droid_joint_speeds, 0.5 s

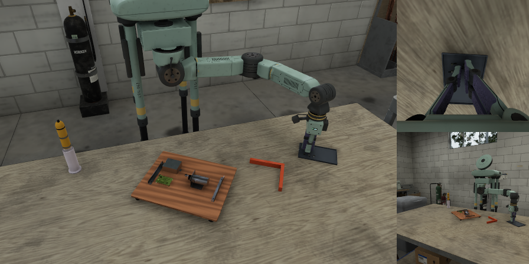R joints -88 90 88 74 91 92 136, 618 476 26, 0 0 -100, -84 54 0, 6. Torso joints 607. Base. Camera 1392 -207 779, -78 22 -58, 28 96 -1

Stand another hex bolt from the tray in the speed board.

[0.05, 0.10, -0.07, 0.21, -0.09, 0.09, -1.13, 0.94, 0.000, 0.000, 0.000, 0.000]
